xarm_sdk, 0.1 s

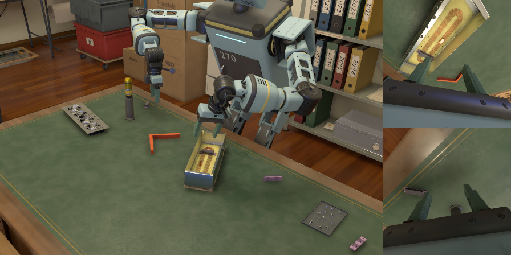R 396 -247 91, 0 0 -100, 44 90 0, 68. L 567 241 163, 6 -32 -94, 86 -46 21, 66. Base. Camera 1551 1141 918, -62 -62 -48, -71 70 2
right.set_servo_cartesian([396.0, -246.5, 90.8, 179.8, 0.2, 154.2])
right.set_gripper_position(526)
left.set_servo_cartesian([567.5, 240.9, 163.5, 167.2, 14.5, 58.5])
left.set_gripper_position(512)
base.move(0.0, 0.0, 0.0)

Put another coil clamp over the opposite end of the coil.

right.set_servo_cartesian([380.8, -297.3, 84.4, 179.8, 0.2, 142.4])
left.set_servo_cartesian([567.4, 240.9, 163.7, 167.3, 14.5, 58.5])
